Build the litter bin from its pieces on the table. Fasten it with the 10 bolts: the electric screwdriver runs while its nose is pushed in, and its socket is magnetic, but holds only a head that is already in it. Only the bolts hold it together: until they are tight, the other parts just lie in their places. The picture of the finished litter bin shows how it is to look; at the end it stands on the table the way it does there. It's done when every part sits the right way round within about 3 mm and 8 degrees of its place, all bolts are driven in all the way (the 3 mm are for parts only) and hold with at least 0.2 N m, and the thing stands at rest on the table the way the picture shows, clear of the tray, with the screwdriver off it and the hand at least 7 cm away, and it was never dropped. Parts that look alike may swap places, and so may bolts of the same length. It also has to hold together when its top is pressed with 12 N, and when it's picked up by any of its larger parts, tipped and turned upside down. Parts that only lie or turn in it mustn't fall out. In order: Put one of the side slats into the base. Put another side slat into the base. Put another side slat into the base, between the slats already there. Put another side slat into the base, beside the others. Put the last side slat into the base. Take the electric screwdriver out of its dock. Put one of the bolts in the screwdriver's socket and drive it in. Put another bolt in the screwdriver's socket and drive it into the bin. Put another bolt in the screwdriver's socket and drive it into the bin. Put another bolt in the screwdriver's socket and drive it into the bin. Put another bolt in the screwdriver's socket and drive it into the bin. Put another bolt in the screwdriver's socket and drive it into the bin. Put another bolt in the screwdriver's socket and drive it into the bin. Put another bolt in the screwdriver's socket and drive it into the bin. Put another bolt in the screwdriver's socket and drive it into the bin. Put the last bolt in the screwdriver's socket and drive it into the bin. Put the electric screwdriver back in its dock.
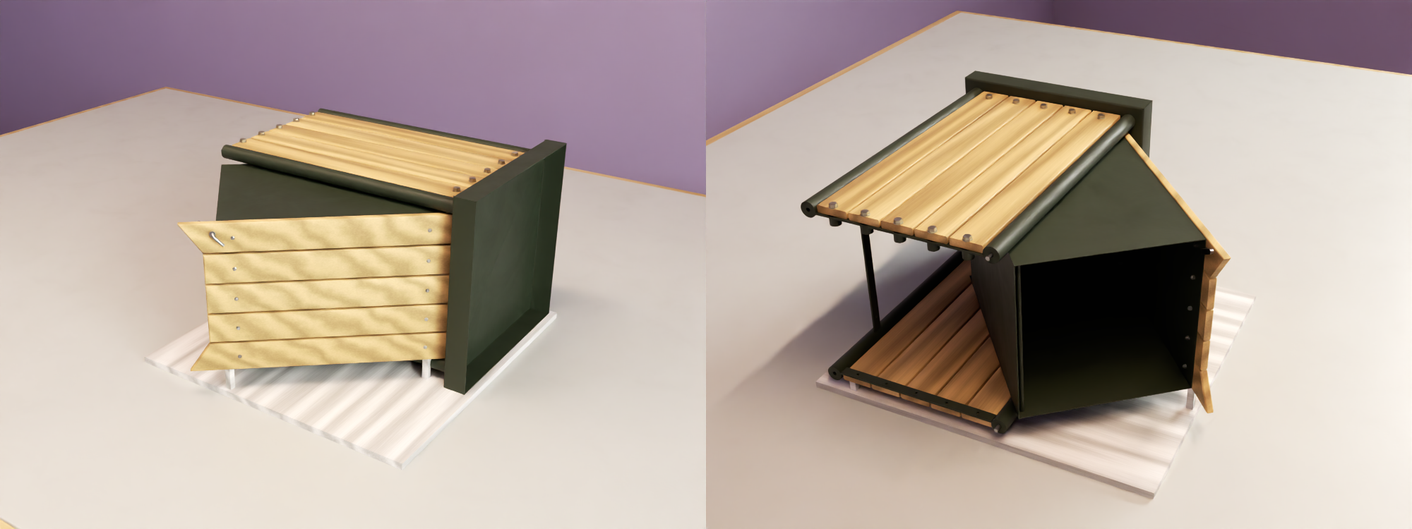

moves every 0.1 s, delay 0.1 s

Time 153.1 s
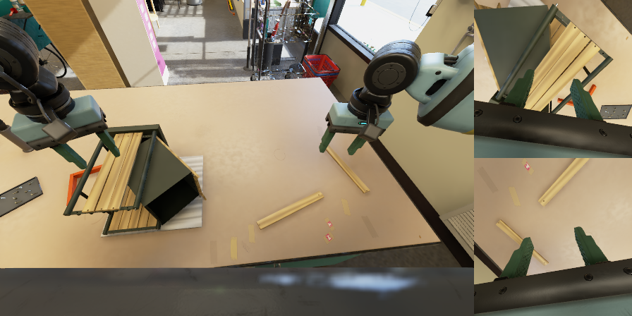C552 R567593328500600500400500507063e624538278 L425578310500600500413500450056e366536262 E500552

R542524504500487500500e516506481
R543524504500488500500
R543524504500488500500
R542524503500487500500
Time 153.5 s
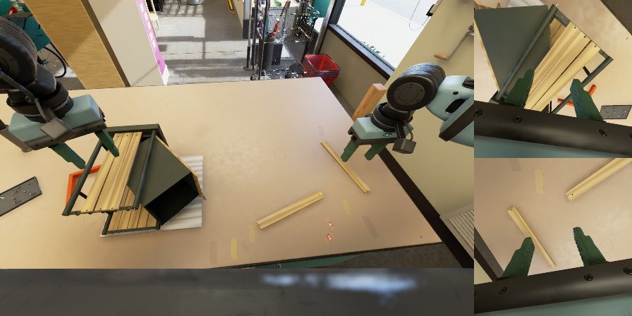C552 R588604330500600499401500486060e632542268 L425577310500600500413500450056e366535262 E500552

R541525502500487499496
R540525502501488499500
R536526502501489500500
R528529502500492500500e502505496
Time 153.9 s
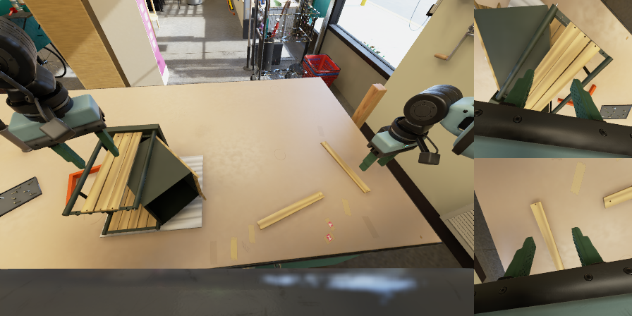C552 R605615331500600500405500468056e636546262 L425577310500600500413500450056e366536262 E500552

R517528502500495500500
R507521502
R502513500
R500506499
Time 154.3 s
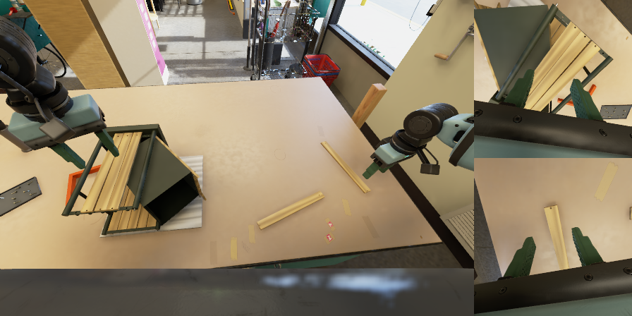C552 R610624331500600499407500463056e635548262 L425577310500600500413500450056e366535262 E500552

hold
hold
hold
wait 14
R500502500500500500496
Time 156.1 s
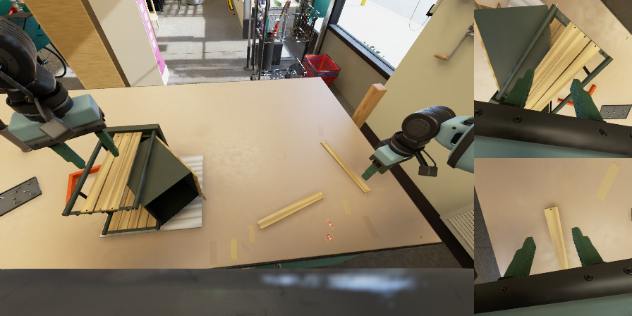C552 R610625331500600500407500464056e635548262 L425577310500600500413500450056e366536262 E500552

R499507501
R498514502500501500489
R498523502
R499526501500501499497
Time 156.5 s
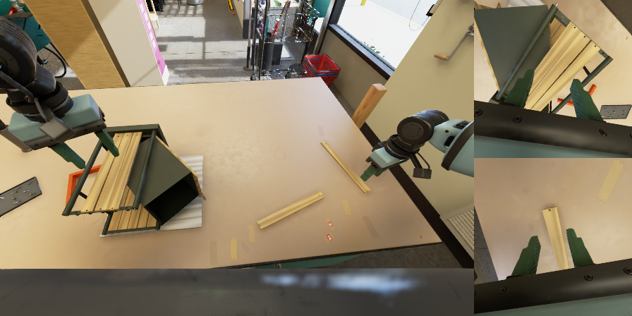C552 R609631332500600500407500464041e634551264 L425577310500600500413500450056e366535262 E500552

R499522500
R499514500
R500510500
R499508501
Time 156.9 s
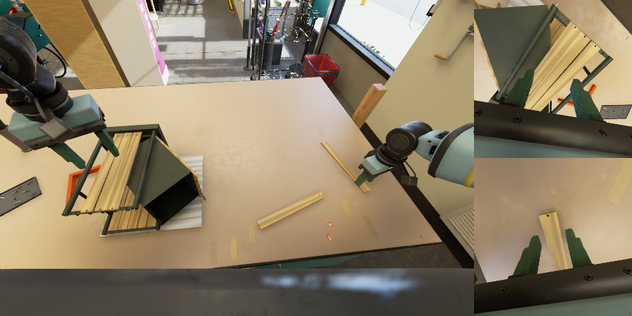C552 R609638332501600500406501465038e632554265 L425577310500600500413500450056e366535262 E500552

R500508501
R501506501
R500503500
hold
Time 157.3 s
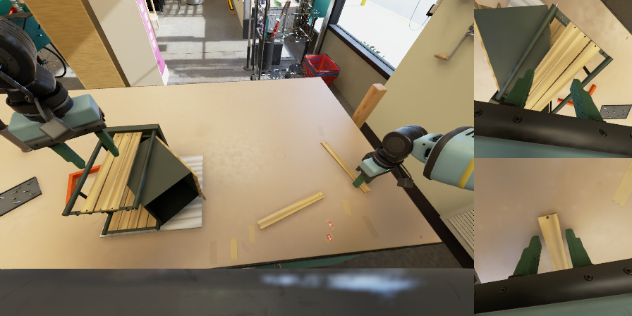C552 R609641332501600500406501465038e632555266 L425577310500600500413500450056e366536262 E500552

hold
R501500500500500500481
hold
R500500500
hold
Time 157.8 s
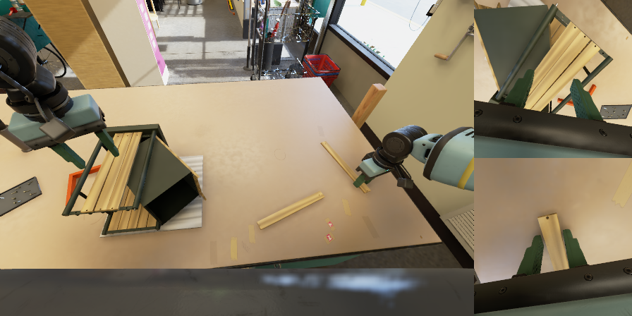C552 R609641332501600500406501465026e632555266 L425577310500600500413500450056e366536262 E500552

R500500500500500500490
R500500500500500500490
R500500500500500500490
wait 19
R500499500
R500494500
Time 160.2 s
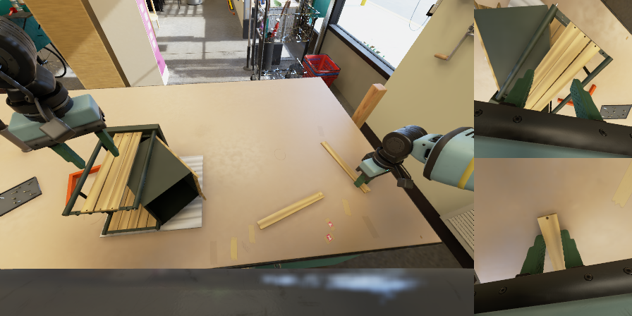C552 R609641332501600500406501465025e632555266 L425577310500600500413500450056e366536262 E500552

R500487500
R498478500
R493472499e504486496
R482472496
